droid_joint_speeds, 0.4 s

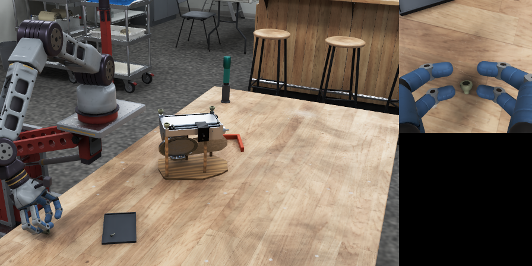R joints 78 57 81 40 51 -31, 553 -610 29, 48 13 -87, 26 -97 0, 30, tips 18 -23 131, 18 23 130, -18 23 130, -18 -23 130. Torso joints 380. Base. Camera 1390 -1491 825, -36 84 -40, 91 41 2

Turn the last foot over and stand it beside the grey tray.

[-0.26, -0.06, 0.00, -0.97, -0.24, 0.93, 0.76, 0.000, 0.000, 0.000, 0.000, 0.000, 0.000, 0.000, 0.000, 0.000, 0.000, 0.000, 0.000, 0.000, 0.000, 0.000, 0.000]
